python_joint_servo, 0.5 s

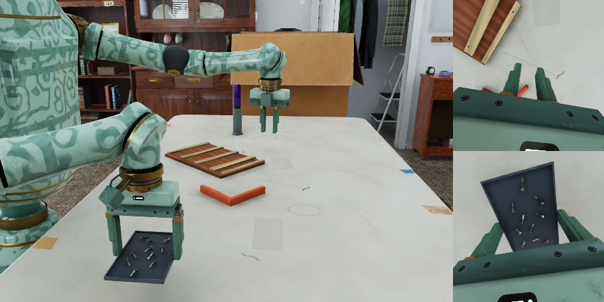R joints 47 53 -47 104 102 -118 -12, 455 -318 91, 0 0 -100, -100 0 0, 96. L joints 79 19 -48 38 90 -117 -56, 651 298 152, 0 0 -100, 97 -26 0, 26. Torso joints 315. Base. Camera 666 -904 458, -12 95 -30, 99 12 -1
right.servo_j([0.814, 0.921, -0.815, 1.818, 1.776, -2.051, -0.210])
right.gripper.move(0.096)
left.servo_j([1.373, 0.336, -0.836, 0.656, 1.570, -2.037, -0.984])
left.gripper.move(0.026)
torso.move(0.315)
base.move(0.000, 0.000, 0.000)

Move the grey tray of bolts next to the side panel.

right.servo_j([0.822, 0.923, -0.816, 1.824, 1.784, -2.059, -0.201])
right.gripper.move(0.086)
left.servo_j([1.370, 0.339, -0.836, 0.663, 1.570, -2.036, -0.983])
base.move(0.000, 0.012, 0.000)
